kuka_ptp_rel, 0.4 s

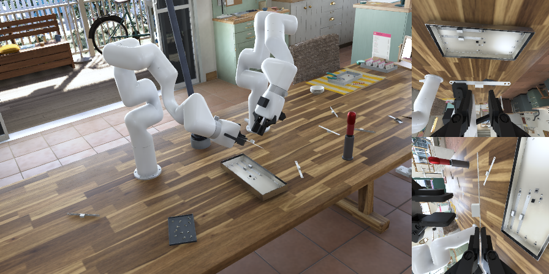R joints 13 -12 14 150 86 51 -38, 366 -19 188, 0 84 -54, -1 -54 -84, 2. L joints 77 -19 -46 139 29 39 100, 413 40 231, 0 -59 -81, 100 0 -1, 27. Camera 1476 -857 920, -76 46 -46, 55 83 -8

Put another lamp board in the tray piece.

R: GRIP(0.0)
L: PTP_REL {A1 0.25, A2 0.45, A3 0.09, A4 0.00, A5 0.23, A6 -0.29, A7 0.04}
